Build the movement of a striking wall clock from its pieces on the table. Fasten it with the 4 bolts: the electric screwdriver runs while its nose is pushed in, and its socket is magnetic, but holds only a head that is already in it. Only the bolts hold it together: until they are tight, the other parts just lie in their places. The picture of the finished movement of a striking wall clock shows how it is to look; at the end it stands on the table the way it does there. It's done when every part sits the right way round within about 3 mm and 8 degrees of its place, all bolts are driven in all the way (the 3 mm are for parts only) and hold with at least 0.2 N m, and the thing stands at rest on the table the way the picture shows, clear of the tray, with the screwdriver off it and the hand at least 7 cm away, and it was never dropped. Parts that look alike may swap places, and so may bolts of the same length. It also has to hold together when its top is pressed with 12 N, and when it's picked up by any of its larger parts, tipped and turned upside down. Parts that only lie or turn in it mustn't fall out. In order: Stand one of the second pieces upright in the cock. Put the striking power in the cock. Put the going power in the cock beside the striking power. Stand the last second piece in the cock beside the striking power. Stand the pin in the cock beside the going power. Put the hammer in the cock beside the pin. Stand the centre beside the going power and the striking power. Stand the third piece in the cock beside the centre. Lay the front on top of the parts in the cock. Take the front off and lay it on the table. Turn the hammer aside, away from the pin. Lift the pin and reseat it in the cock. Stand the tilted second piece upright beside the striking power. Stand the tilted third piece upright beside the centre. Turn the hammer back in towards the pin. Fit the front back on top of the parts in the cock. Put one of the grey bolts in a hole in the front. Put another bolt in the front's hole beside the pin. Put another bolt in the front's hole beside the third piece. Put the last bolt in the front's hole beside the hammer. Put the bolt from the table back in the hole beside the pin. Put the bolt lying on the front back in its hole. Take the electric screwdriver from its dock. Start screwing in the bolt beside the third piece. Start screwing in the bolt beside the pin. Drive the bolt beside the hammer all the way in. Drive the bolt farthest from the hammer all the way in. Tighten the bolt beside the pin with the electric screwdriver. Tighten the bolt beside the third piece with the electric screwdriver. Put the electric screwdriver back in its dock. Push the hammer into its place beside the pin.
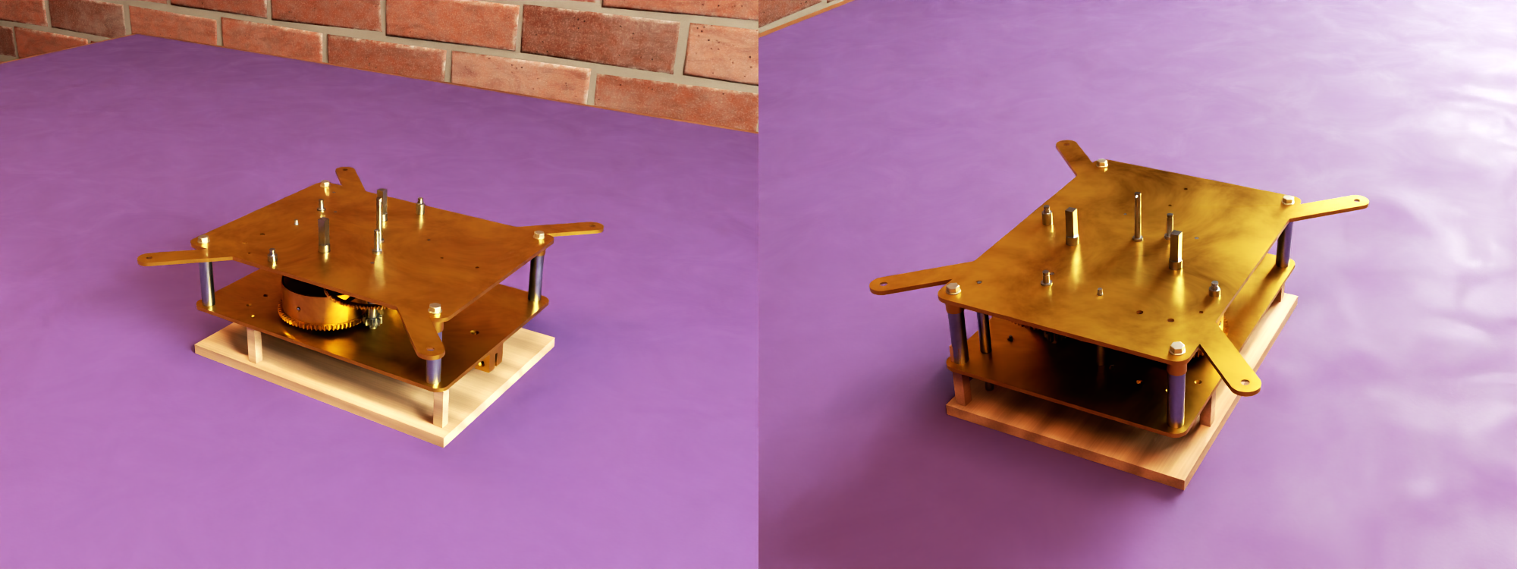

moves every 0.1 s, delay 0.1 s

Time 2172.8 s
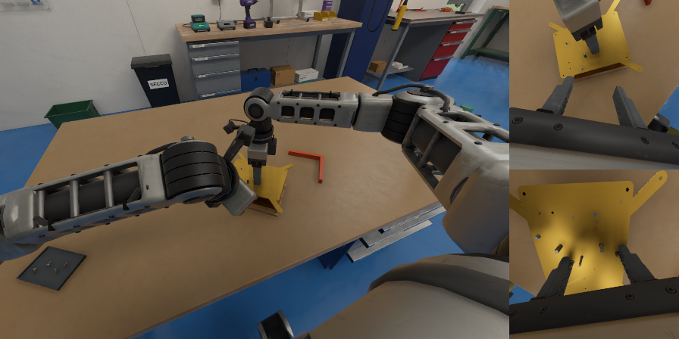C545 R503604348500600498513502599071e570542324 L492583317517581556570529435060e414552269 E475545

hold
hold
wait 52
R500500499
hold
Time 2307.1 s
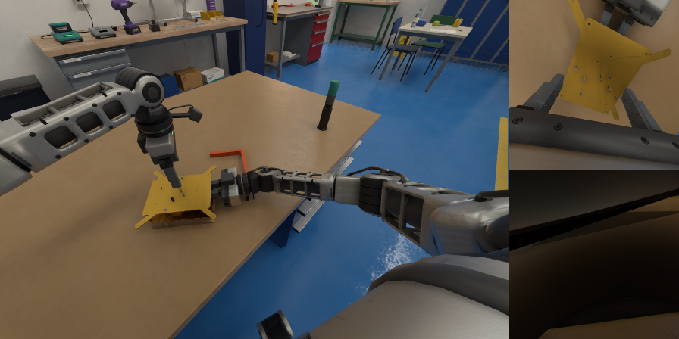C545 R455611337401511488512500401021e566577308 L449589335500600500533500406088e414539272 E475545

hold
R500500501500500500496
hold
R500500500
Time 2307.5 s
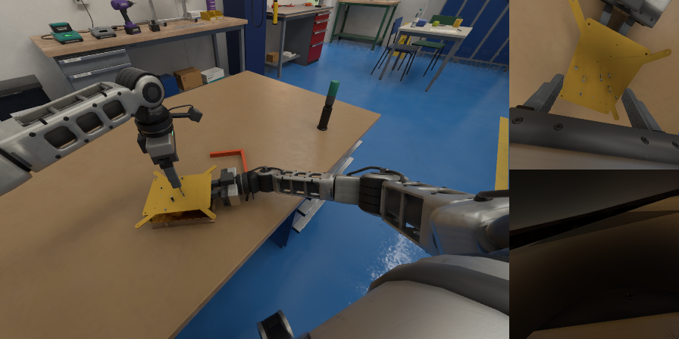C545 R455611337401511488512500401020e566577309 L449589335500600500533500406088e414539272 E475545

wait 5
R498500500
R497500500
R497501500
R498501500
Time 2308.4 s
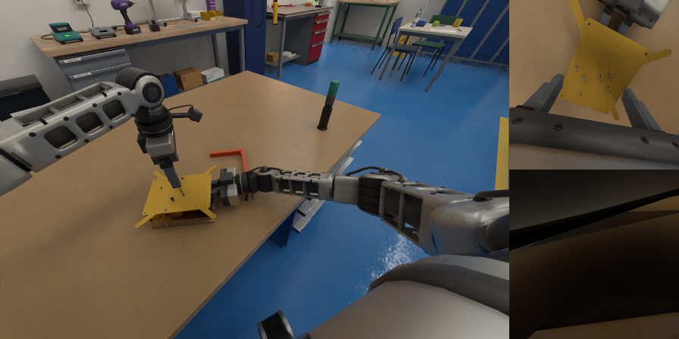C545 R455611337401511488512500401020e565577309 L449589335500600500533500406088e414539272 E475545

R498501499
R498501499
hold
hold
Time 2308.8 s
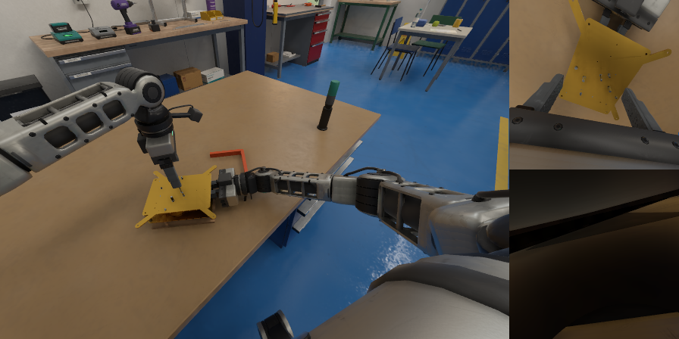C545 R454612336401511488512500401020e564577309 L449589335500600500533500406088e414539272 E475545

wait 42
R499500500
R498500499
hold
R498500500
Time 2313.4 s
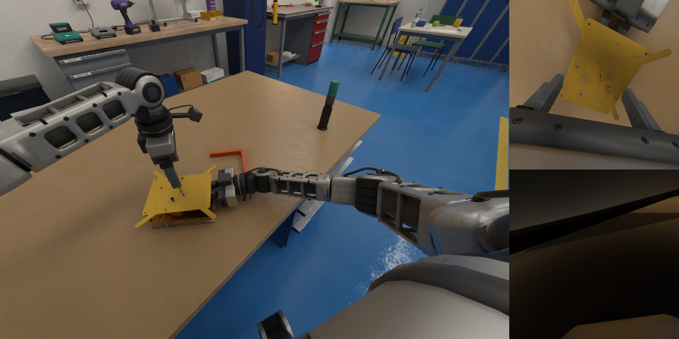C545 R453612336401511488512500401020e564577309 L449589335500600500533500406088e414539272 E475545

R498500500
R498499500500500499500
hold
hold
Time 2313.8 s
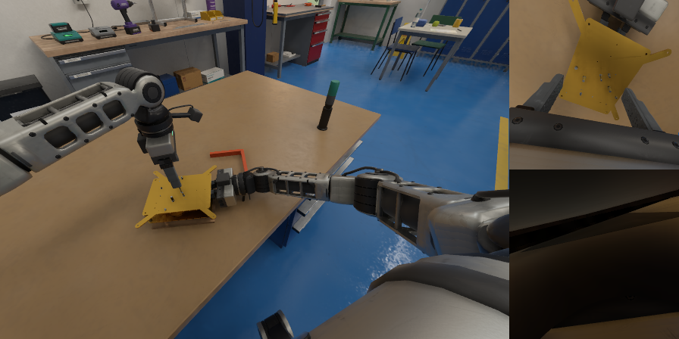C545 R452611336401512488512500401020e564577309 L449589335500600500533500406088e414539272 E475545

hold
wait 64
L500503500499500500503
L499511501
L499518502
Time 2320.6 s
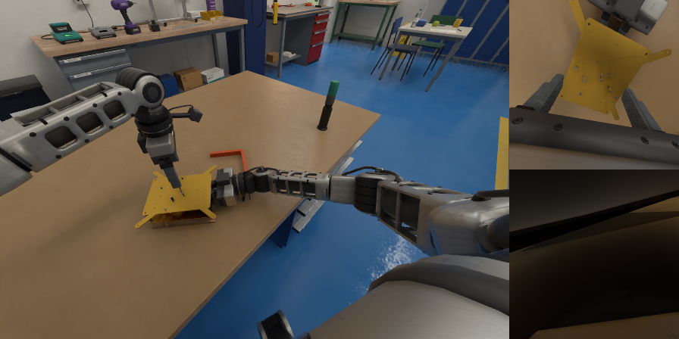C545 R452612336401512488512500401020e564577309 L449589335500600500533500406088e414539272 E475545

L500521502500501499495
L501519502
L501516500
L501512500
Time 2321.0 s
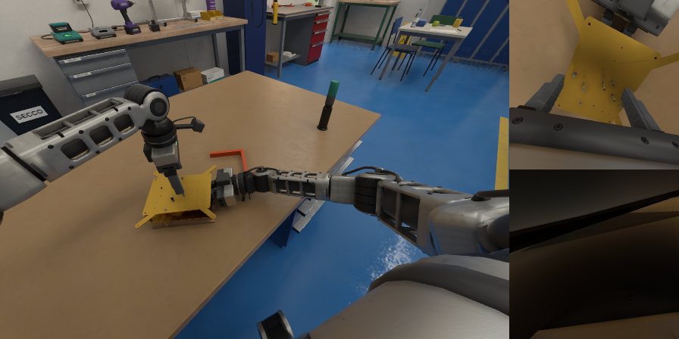C545 R452612336401512488512500401020e564577309 L449597336500600499532499405086e416543272 E475545

L501509500
L500508500
L500507500
L500506501
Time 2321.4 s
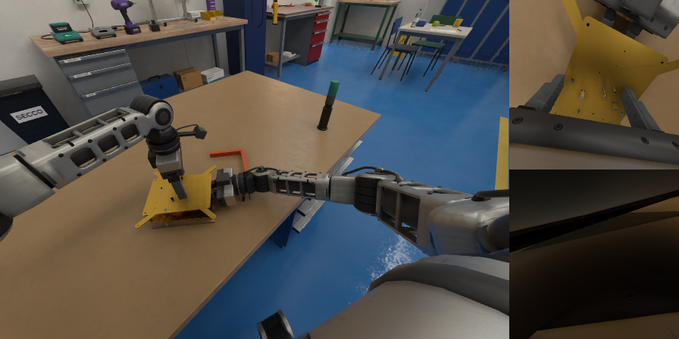C545 R452612336401512488512500401020e564577309 L449602336500600499532499405086e416545272 E475545

hold
L500501500
hold
hold
hold
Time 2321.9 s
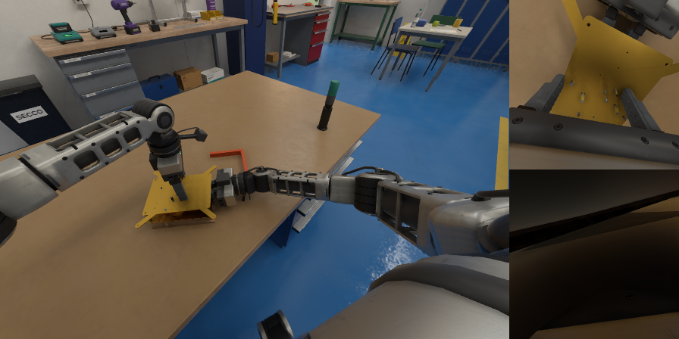C545 R452612336401512488512500401020e564577309 L449604336500600499532499405086e417546272 E475545

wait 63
L500500500501500500497
L500500500501500500507
L500501499500500500497
hold
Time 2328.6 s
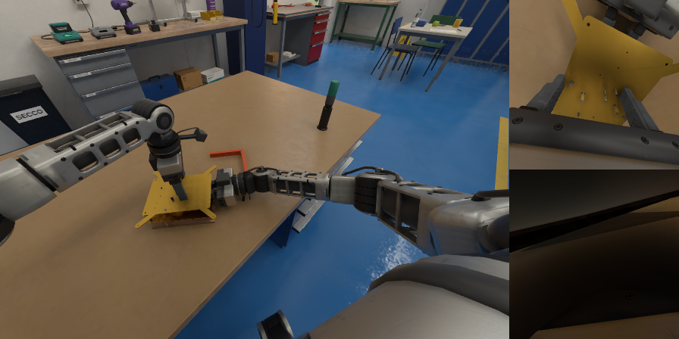C545 R452612336401512488512500401020e564577309 L449604336500600500532500405083e416546271 E475545

L500501499
L500501499
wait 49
L499501501501500500500
hold
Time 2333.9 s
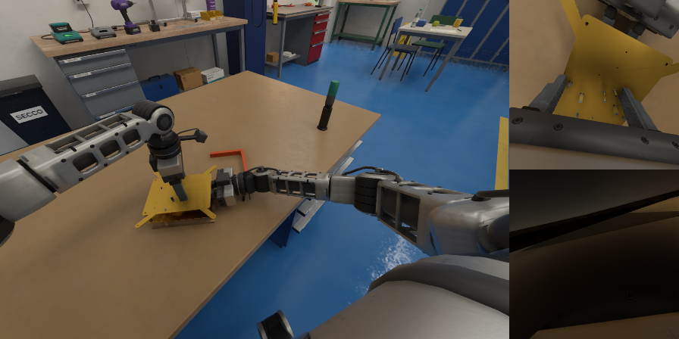C545 R452612336401512488512500401020e564577309 L449604335500600500532500405080e416546271 E475545

L499501500500499499500
hold
L500500500500500500500
L500500500
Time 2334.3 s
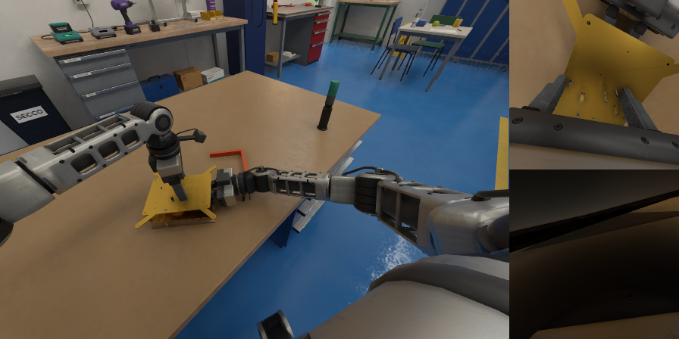C545 R452612336401512488512500401020e564577309 L449604336501600500533500406080e415547271 E475545

hold
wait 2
L500500500500500500496
hold
L500500500500500500496
